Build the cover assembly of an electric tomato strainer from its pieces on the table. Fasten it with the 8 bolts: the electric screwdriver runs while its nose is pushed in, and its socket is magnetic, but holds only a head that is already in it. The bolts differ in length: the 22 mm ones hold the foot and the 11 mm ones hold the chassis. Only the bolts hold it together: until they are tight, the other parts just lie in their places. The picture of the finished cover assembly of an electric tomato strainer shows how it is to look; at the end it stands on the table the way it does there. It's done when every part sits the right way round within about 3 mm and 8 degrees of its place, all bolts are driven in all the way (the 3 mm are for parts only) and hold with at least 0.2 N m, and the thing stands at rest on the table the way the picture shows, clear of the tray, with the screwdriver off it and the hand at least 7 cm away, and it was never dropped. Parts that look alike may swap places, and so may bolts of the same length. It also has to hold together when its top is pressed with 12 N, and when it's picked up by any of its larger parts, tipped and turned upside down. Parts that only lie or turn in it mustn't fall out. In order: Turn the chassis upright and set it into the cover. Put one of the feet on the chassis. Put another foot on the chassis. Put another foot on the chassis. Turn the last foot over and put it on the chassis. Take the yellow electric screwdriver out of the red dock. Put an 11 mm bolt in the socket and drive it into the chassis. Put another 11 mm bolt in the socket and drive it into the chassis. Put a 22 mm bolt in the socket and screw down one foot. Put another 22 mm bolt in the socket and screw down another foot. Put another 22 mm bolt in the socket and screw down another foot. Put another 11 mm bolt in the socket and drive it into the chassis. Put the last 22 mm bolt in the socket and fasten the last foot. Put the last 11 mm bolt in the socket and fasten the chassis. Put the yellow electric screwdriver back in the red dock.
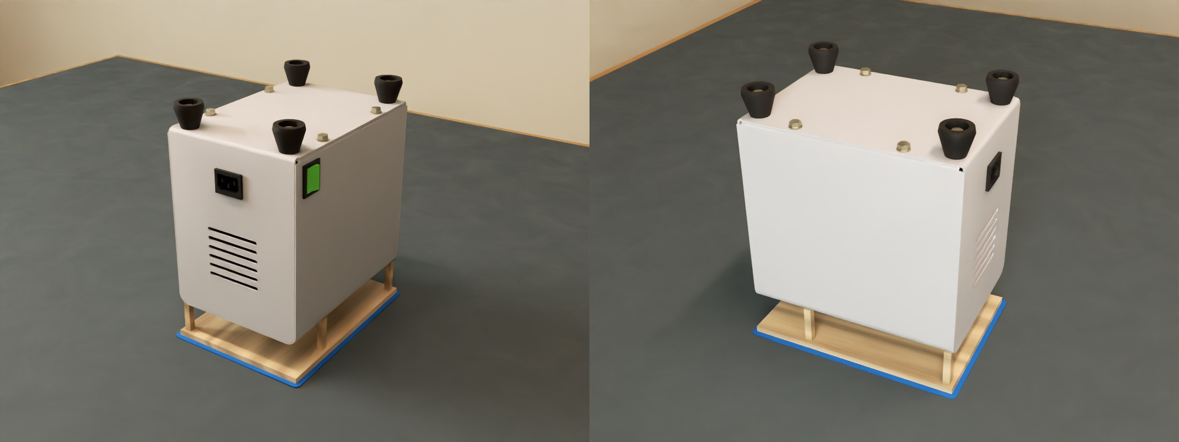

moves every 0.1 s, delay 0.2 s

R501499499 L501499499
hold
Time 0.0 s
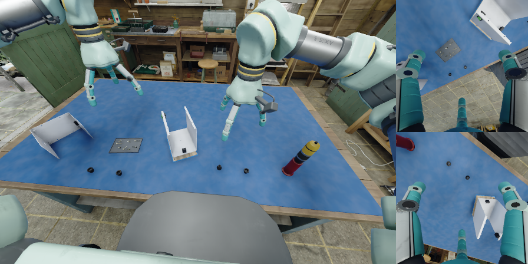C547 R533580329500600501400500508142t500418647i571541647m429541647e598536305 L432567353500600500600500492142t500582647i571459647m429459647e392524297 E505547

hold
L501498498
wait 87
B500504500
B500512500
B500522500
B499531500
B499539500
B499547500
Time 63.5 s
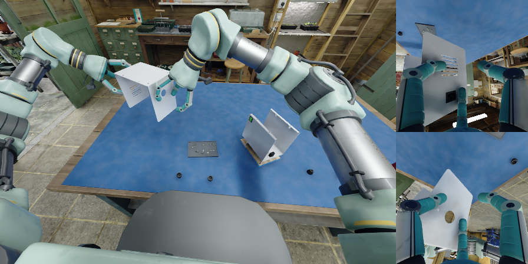C547 R478575351447584508487501401067t500459645i537522646m465522645e569547316 L432574381574562525445535576069t500543646i536479645m462478645e385562299 E505547

Rt500488501 Lm493479501
Rm473497499 Li505481500
B500499498
Rt500487502m473497499 Lm492479500 B500499496
Rt500486502m473496499 Li505481500 B500498494
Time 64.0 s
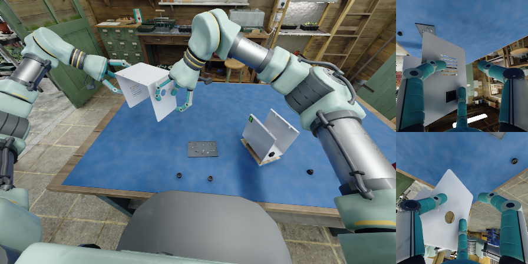C547 R478575351446584508487502401067t500460644i537522646m464523645e569547316 L432574381574562526445535576069t500543646i537479646m463479646e385562299 E505547

B499498492
Lm492478499 B499497490
Rt500485502m473496499 B499496488
B499496486
Rm472495499 Li506480499 B499496485
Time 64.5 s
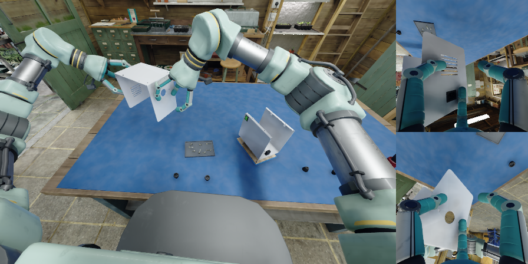C547 R478574351446584508487502401067t500460644i537522646m464522645e569547316 L432574381574562526445535576069t500543646i537479646m463479646e385562299 E505547

Rt500484502 B499495484
Lm492478498 B499495483
Lm492477498 B499495483
Rm472496499 B499495482
Rm471496499 Lm491477499 B499494482
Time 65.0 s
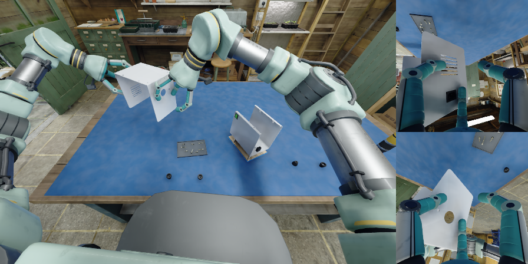C547 R478574351446584508487502401068t500459645i537522646m464522645e569547316 L432574381574562526445535576069t500543646i538479645m464480646e384562299 E505547

B499495483
R494497502 Lm490476499 B499495484
Rm470496499 B499495484
Rt500484502 B499495485
Li504481500 B499496486
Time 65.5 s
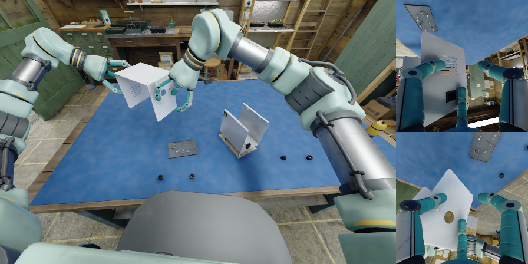C547 R478574351446584508488502401068t500459645i537522646m464521645e569547316 L432575381574562526445535576069t500543646i538478645m464479645e384562299 E505547

Rt500484501m470496498 Lm490476499 B500497488
L514495493500503498500 B500497489
Rm469497498 Lm490475499 B500497491
B499498493
Rm468497498 B499499496
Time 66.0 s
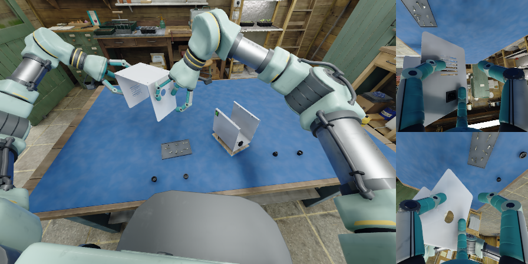C547 R478575351446584508488502401068t500458645i537522646m464521645e569547316 L432575381574562525445535576069t500543646i537479645m463479645e385562299 E505547

Lm489475499
B500499499
Li504480500 B500499497
B500498493
Rm467498498 B500497490
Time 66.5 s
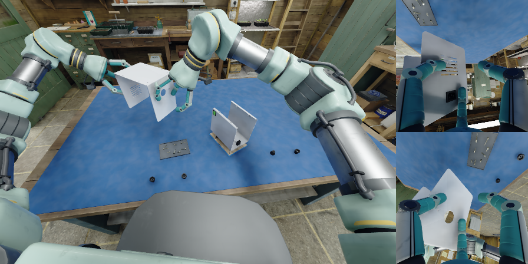C547 R478575351446584508488502401068t500458645i537522646m464521645e569547316 L432574381575562525445535576069t500543646i537479645m463479645e385562300 E505547

Li505480500m489474499 B499496488
Rt500485501m467498497 B499496486
L515495492 B499496484
Rm466498497 B499495484
B499495484
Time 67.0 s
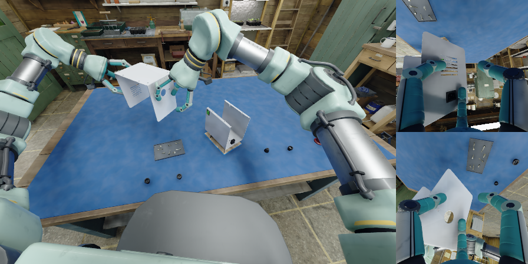C547 R478575351446584508488502401068t500458645i537522646m464521646e569547316 L432574381574562525445535576069t500543646i537479645m463479645e385562299 E505547

Rt500485502 B499495484
B499496485
B499496487
B500497490
B500498493
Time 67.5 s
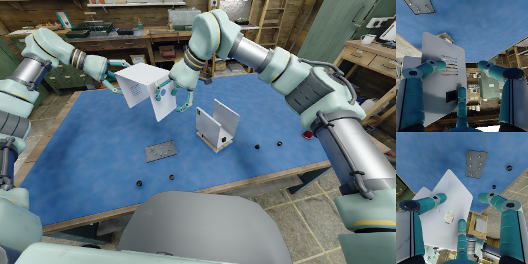C547 R478575351446584508488502401069t500458645i537522646m463522645e569547316 L432574381574562525445535576069t500543646i537479645m463479645e385562299 E505547

B500499496
Rt500486502 Li506480501
Lm490474499 B500499498
B500499496
B500498494
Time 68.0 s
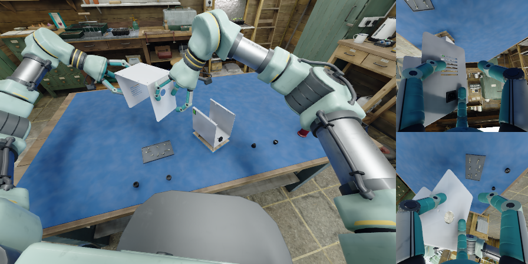C547 R478575351446584508488502401069t500458645i537522646m463522645e569547315 L432575381574562525445535576069t500543646i537479645m463479645e385562299 E505547

Li507479500m490474499 B500497492
B501497490
B501497488
B501496486
Rm469496498 B500495485
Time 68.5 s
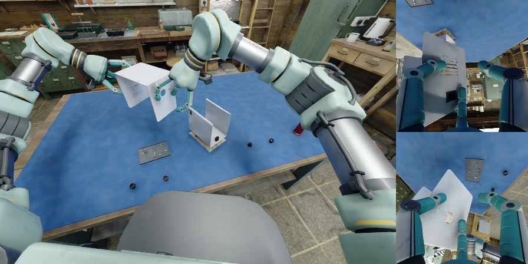C547 R478574351446584508488502401069t500459645i537522646m462522645e569547316 L432574381574562525445535576069t500543646i536479646m462479646e385562299 E505547

Rt500485501 Li508479499 B500495484
B501495484
Lm491474498 B501495483
B501495482
Rm470495498 B501494482
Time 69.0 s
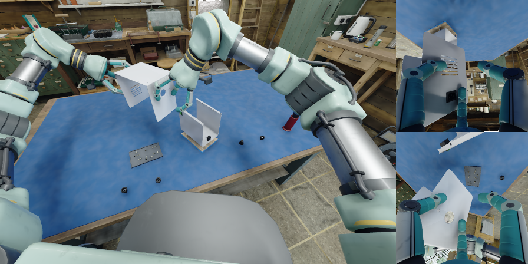C547 R478574351446584508488502401069t500459645i537522646m462522646e569547316 L432574381574562525445535576069t500543646i536479646m462479646e384562299 E505547

Li508478499 B501494483
B500495484
Li509478499 B500495484
B501495485
Rm471494498 B501496486
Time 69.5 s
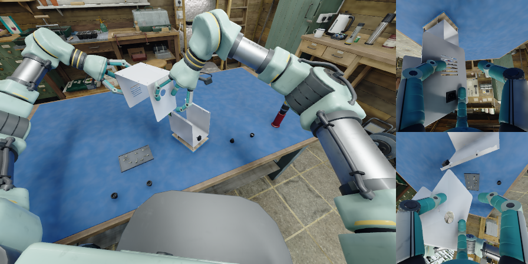C547 R478575351446584508488502401069t500459645i537522646m462522646e568547316 L432574381574562525445535576069t500543646i537479645m463479646e384562299 E505547

B500497488
B500497490
B501497492
B500498493
B500499495
